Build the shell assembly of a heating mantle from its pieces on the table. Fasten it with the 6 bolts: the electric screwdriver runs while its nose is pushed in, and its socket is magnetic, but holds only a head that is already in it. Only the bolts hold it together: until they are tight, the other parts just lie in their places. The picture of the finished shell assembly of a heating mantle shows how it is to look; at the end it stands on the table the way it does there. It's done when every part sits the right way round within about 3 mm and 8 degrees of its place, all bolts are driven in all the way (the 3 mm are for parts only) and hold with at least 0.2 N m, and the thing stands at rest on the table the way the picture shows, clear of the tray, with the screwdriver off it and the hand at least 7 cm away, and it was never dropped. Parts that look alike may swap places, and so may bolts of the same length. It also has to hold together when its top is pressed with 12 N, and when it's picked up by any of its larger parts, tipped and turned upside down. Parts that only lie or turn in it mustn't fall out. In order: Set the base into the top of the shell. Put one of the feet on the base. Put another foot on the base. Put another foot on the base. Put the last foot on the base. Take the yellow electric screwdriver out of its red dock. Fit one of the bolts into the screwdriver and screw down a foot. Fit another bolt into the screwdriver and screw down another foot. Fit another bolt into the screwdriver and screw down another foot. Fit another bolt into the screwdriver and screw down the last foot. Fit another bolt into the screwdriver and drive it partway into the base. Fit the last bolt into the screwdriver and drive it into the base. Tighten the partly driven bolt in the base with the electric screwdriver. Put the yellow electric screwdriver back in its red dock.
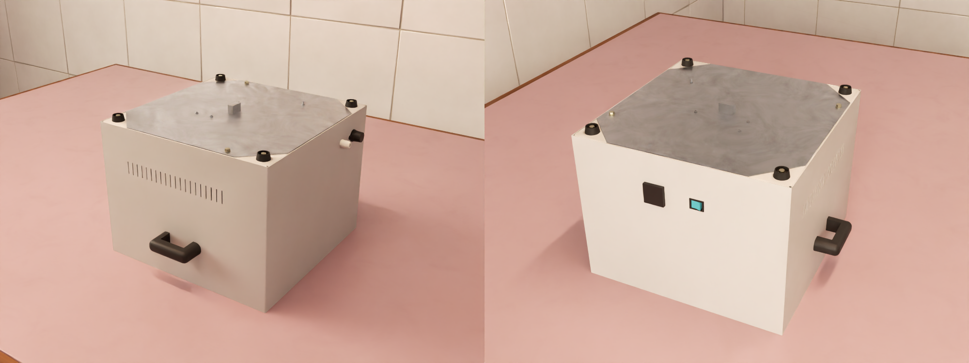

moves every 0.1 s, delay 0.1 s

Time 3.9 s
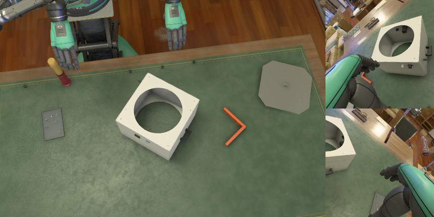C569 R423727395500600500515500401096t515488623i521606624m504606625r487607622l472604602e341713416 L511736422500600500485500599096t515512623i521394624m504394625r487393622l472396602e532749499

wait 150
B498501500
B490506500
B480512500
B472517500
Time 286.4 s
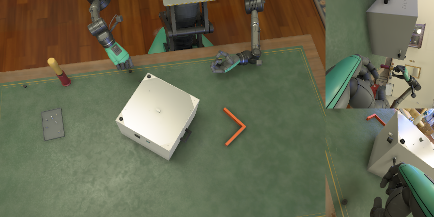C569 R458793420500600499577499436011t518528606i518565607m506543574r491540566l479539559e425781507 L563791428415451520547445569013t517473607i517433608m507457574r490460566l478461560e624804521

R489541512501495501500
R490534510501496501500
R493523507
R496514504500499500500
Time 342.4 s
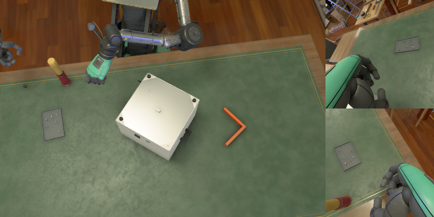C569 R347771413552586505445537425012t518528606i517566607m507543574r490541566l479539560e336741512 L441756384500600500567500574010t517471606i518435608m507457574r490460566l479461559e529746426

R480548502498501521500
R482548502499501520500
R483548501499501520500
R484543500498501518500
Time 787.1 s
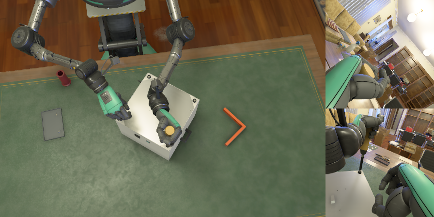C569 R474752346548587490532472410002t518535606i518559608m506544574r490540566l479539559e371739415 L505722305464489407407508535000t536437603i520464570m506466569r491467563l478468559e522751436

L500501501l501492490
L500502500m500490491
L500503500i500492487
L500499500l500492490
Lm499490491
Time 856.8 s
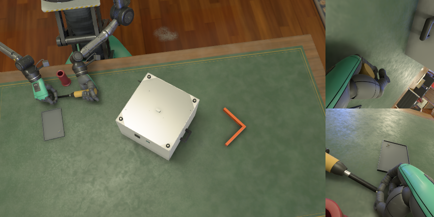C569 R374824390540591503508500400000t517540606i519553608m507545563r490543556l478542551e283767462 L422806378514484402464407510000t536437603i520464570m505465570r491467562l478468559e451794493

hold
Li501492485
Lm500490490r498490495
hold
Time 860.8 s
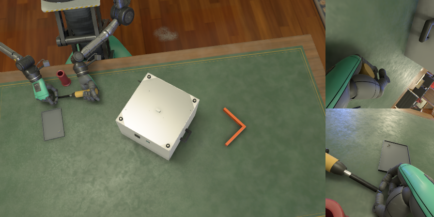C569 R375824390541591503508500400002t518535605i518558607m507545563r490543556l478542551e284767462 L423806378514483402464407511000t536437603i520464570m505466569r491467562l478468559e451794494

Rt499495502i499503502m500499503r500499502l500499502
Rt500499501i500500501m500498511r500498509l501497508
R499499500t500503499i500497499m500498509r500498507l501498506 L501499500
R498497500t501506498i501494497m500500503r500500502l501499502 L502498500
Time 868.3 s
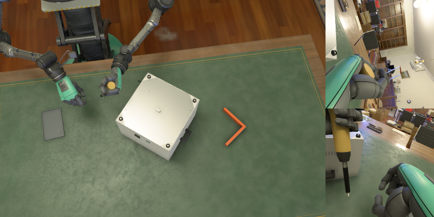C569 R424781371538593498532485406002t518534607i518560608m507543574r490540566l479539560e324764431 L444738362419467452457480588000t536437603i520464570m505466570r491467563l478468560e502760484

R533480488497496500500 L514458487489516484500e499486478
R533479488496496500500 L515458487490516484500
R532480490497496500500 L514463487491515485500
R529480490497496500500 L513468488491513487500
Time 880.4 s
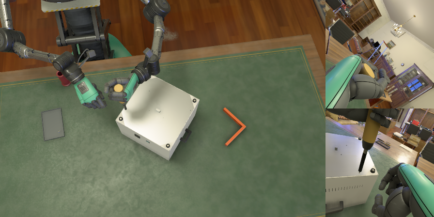C569 R445768364538593496540479411002t518534607i518560608m507543574r490540566l479539560e344753424 L452724355402488485483508598000t536437603i519464570m506466569r491468561l478468559e496755468

L500501501
L500501501i501492486m499490491
hold
L499501501
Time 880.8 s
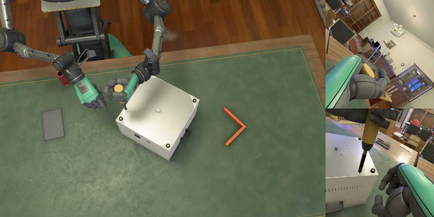C569 R445768364538593496540479411002t518534607i518560608m507543574r490540566l479539560e344753424 L452724355402488485484509598000t536437603i519464570m505466569r490467562l478468559e496755468

L499502500500500499500r499490495
L500499500
hold
hold
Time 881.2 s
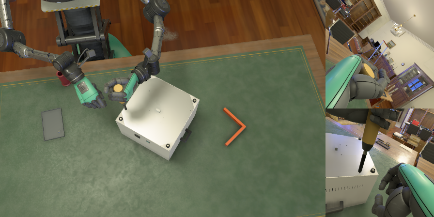C569 R445768364538593496540479411002t518534607i518560608m507543574r490540566l479539560e344753424 L452725355402488485484509598000t536437603i519464570m505466570r490467562l478468559e496755468

Lr500490495
Lm500490491
Li502492486
hold
hold
Lr499490496
hold
Ll500493490
hold
hold
Li501492486m501490491
Lr499491494
hold
hold
Lm500490491
hold
Lr500491493
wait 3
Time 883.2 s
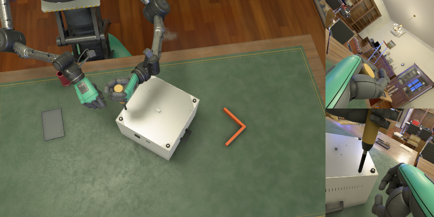C569 R445768364538593496540479411002t518534607i518560608m507543574r490540566l479539560e344753424 L452725355402488485484509598000t536437603i520464570m505466570r491467563l478468559e496755468

Lm499490491
hold
L499498501
L499497502
L499497503r499491493
L499498503l501492489
hold
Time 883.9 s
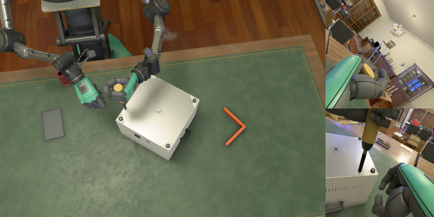C569 R445768363538593496540479411002t518534607i518560608m507543574r490540566l479539560e344753424 L452724356402488485484509598000t536437603i520464570m505466570r491467562l478468559e497755469

hold
L500499500m500490491
L500499499
L500500499
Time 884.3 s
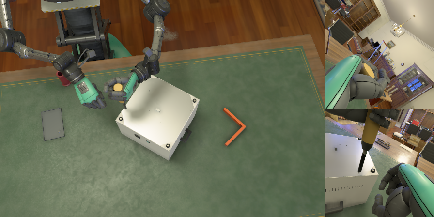C569 R445768364538593496540479411002t518534607i518560608m507543574r490540566l479539560e344753424 L452724356402488485484509598000t536437603i520464570m505466570r491467561l478468559e497755468

L500501500r499490495
L500501501
L500501501
hold
L500502501
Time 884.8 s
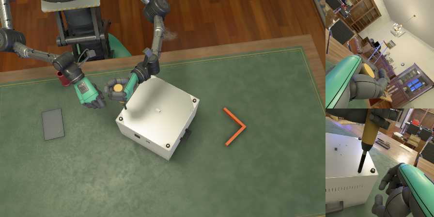C569 R445768364538593495540479411002t518534607i518560608m507543574r490540566l479539560e344753424 L452725356402488485484509598000t536437603i520464570m505466570r491467562l478468559e496755469

L500502500
L500499500l500492490
Lr499490495
hold
Lr499490496
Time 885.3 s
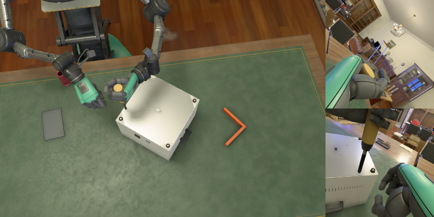C569 R445768364538593496540479411002t518534607i518560608m507543574r490540566l479539560e344753424 L452725356402488485484509598000t536437603i520464570m505466570r491467562l478468559e496755469

hold
Lm501490491
hold
hold
hold
Lm500490491r500491494
hold
hold
hold
hold
hold
Lm499490491r499491493
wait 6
L500500500
L499500500
L499501500r500491493
L499502500
L499502500
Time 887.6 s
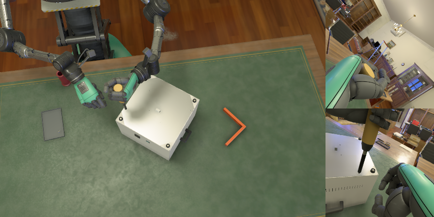C569 R445768364538593495540479411002t518534607i518560608m507543574r490540566l479539560e344753424 L452725356402489485484509598000t536437603i520464570m505466570r491467562l478468559e496755468

Lm500490490
L500502500
L500502500
Lr499490495
hold
L500503500i500492486
L499504500
L499504500r499490495
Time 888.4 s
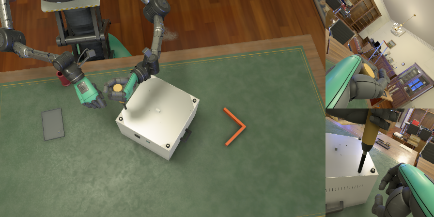C569 R445768364538593495540479411002t518534607i518560608m507543574r490540566l479539560e344753424 L451725356402489485484509598000t536437603i519464570m505466569r491467562l478468559e496755469

L499504500i501492486l500493489
hold
L500504500
Lm501490491
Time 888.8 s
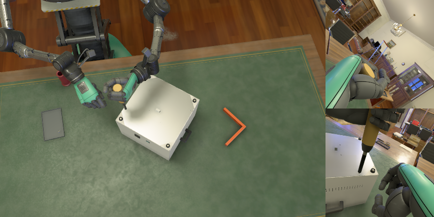C569 R445768364538593495540479411002t518534607i518560608m507543574r490540566l479539560e344753424 L451725356402490485484510598000t536437603i519464570m505466569r491467562l478468559e496755469

Lr499490496
Ll501492489
Lm500490491
hold
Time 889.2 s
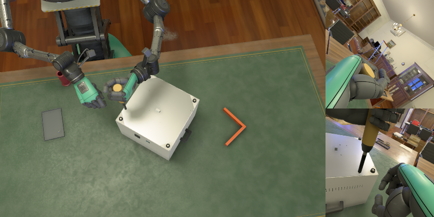C569 R445768364538593495540479411002t518534607i518560608m507543574r490540566l479539560e344753424 L451725356402490485484510598000t536437603i520464570m506466569r491467563l478468559e496755469

hold
hold
Lr499491494
hold
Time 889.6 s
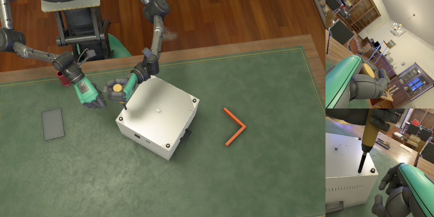C569 R445768364538593495540479411002t518534607i518560608m507543574r490540566l479539560e344753424 L451726356402490485484510598000t536437603i520464570m506466569r491467563l478468559e496756469

hold
Lm499490491
L500502500
L501500500
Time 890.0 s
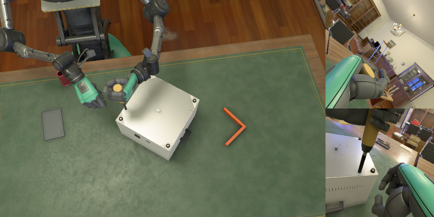C569 R445768364538593495540479411002t518534607i518560608m507543574r490540566l479539560e344753424 L451726356402490485484510598000t536437603i519464570m505466569r490467563l478468559e496756469

L501499500
L501499500r500491493
L501497500
L501494500i502492486
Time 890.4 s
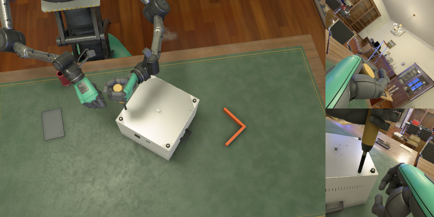C569 R445768364538593496540479411002t518534607i518560608m507543574r490540566l479539560e344753424 L452725356402489485484509598000t536437603i519464570m505466569r491467563l478468559e496755469

L501491501l500492490
L500487502
L500488501
L500490501
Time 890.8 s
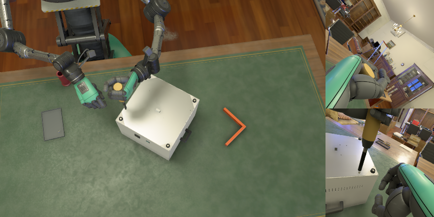C569 R445768364538593495540479411002t518534607i518560608m507543574r490540566l479539560e344753424 L452721356402488485484509598000t536437603i520464570m505466569r491467563l478468559e497754468

L500494500m500490491
L500497500i501492486
hold
hold
hold
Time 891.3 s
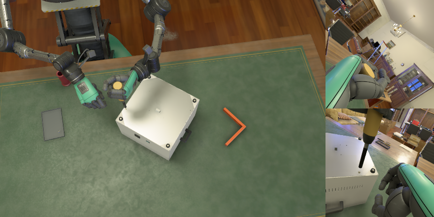C569 R445768364538593496540479411002t518534607i518560608m507543574r490540566l479539560e344753424 L452720356402488485484509598000t536437603i520464570m505466569r491467562l478468559e497753468

L499499501
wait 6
Lm501489491
hold
hold
hold
hold
Lm500490491
hold
hold
hold
Lm499489491
hold
Lr499491493l500492491
hold
hold
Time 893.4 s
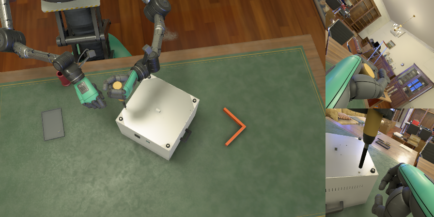C569 R445768364538593496540479411002t518534607i518560608m507543574r490540566l479539560e344753424 L452720356402488485484509598000t536437603i520464570m505465570r491467561l478468560e497753468

hold
Lm500490491
Lr499490495
hold
Li501492486
hold
Ll501493490
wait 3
Lr499490495
Ll500493489
hold
hold
Lr500490496
hold
hold
Lm501490490
Ll501492489
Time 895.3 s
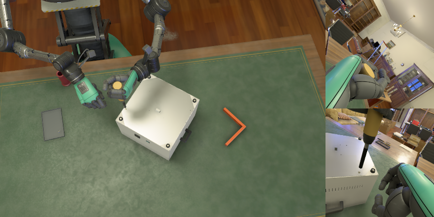C569 R445768364538593496540479411002t518534607i518560608m507543574r490540566l479539560e344753424 L452720356402488485484509598000t536437603i520464570m506466570r491467563l478468559e497753468

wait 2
R499499500 Lm500490491
R495498500500502500500 Lr499491494
R488500498501504501500
R475512495502510503500
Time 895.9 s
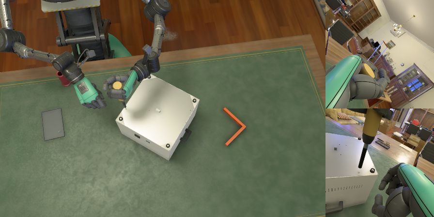C569 R444768363537593495538480410002t518534607i518560608m507543574r490540566l479539560e342753424 L452720356402488485484509598000t536437603i520464570m506466569r491467563l478468559e497753468

R462525493504515504500
R456532492505518504500 Ll500492490
R455532491504518504500 Lm499490491r499491494
R455531491504518505500
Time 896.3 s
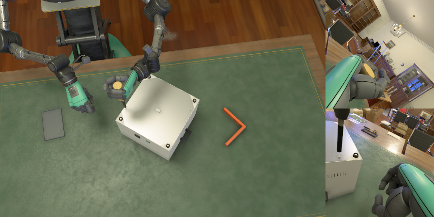C569 R428778360531595493519486403002t518534607i518560608m507543574r490540566l479539560e334759427 L452720356402488485484509598000t536437603i520464570m506466569r491467563l478468559e497753468

R454531492505519505500e481508506
R454531492505519505500
R455533491504519505500
R455533491504518505500
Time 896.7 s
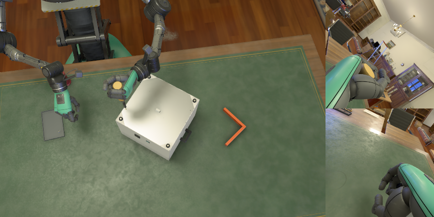C569 R409792356523597491493493400002t518534607i518560608m507543574r490540566l479539560e327763430 L452720356402488485484509598000t536437603i520464570m505466569r490467563l478468559e497753468

R455533491505518505500 Lr500491493
R455532491505518505500
R456532492504518504500e493503504
R459528493503517504500
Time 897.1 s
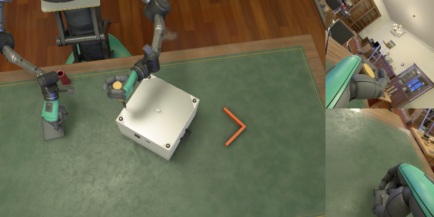C569 R392804352515599493471498404002t518534607i518560608m507543574r490540566l479539560e324765432 L452720356402488485484509598000t536437603i520464570m505466569r491467562l478468559e497753468

R465525494503514504500 Lm500490491
R480520497502509503500
R493513499501504501500 Lr499490495
R500506501
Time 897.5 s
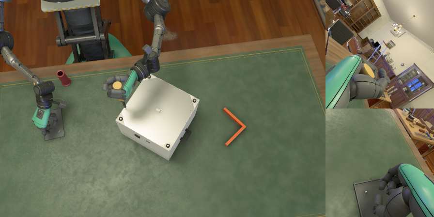C569 R378816349509599495452500412002t518534607i518560608m507543574r490540566l479539560e323767433 L452720356402488485484509598000t536437603i520464570m505466569r491467561l478468559e497753468

R500502501
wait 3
Lr499490496
hold
Lm501490491
hold
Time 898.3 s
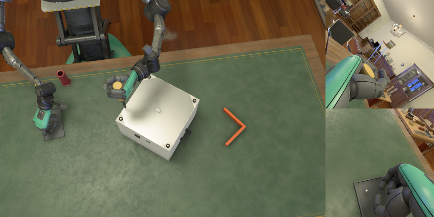C569 R378817349509599495452500413002t518534607i518560608m507543574r490540566l479539560e324767433 L452720356402488485484509598000t536437603i520464570m505466570r491467563l478468559e497753468

hold
hold
Lm500490491
hold
hold
hold
Ll501492490
hold
hold
Lm499490491
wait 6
Ll500493490
hold
Lm500490491
hold
Lr499490496
hold
hold
hold
Lm501490490
hold
hold
Lr499491494
hold
Lm500490491
hold
hold
hold
hold
Lr500491494
Lm499490491
Lr500491493
Ll501492489
hold
hold
Lm500490491
hold
R502500499t500501500i500499500
R506502496t500503500i500497500 Lr499490495
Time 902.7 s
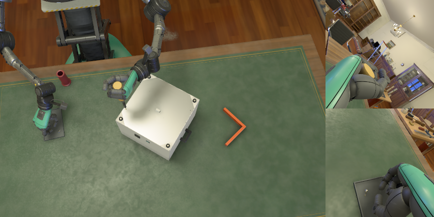C569 R378817349509599495451500413002t518534607i518560608m507543574r490540566l479539560e324767433 L452720356402488485484509598000t536437603i520464570m505466569r491467561l478468559e497753468

R512504493t500502499i500498499l500500499 Ll501492490
R516505491500500501500t500502499i500498499m500500498r500500498l500500498
R515507492t500502499m500500497r500500497l500500497
R511509495m500500497r500500497
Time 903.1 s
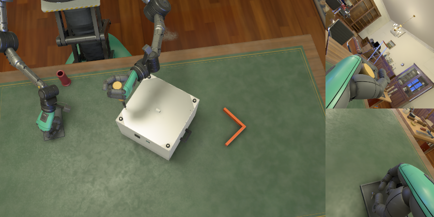C569 R383819346508600495452500413000t518537606i519557607m507544573r490540565l479539559e332766431 L452720356402488485484509598000t536437603i520464570m505466570r491467562l478468559e497753468

R505507498m500500497r500500497l500500498 Ll500492490
R501504500i500499500m500500497r500501498l500501498 Lr499490496
R500502501r500501498
Ri500499500
